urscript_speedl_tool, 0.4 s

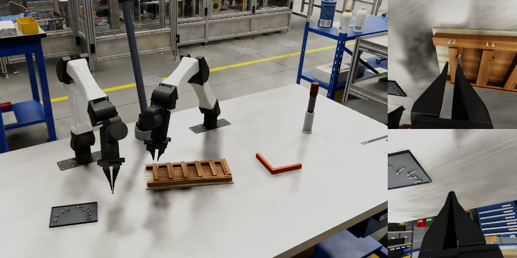R -247 794 1057, 11 82 -56, 97 2 22, 2. L -121 804 1256, -16 97 -20, 99 14 -9, 13. Camera 873, 1 48 88, 100 -2 0

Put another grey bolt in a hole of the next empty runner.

speedl(in_tool([0.075, 0.167, -0.103, -0.37, -0.12, -0.58]), a=5) # right
rq_move(255) # right
speedl(in_tool([0.047, 0.001, -0.042, 0.95, 0.27, -0.64]), a=5) # left
rq_move(197) # left
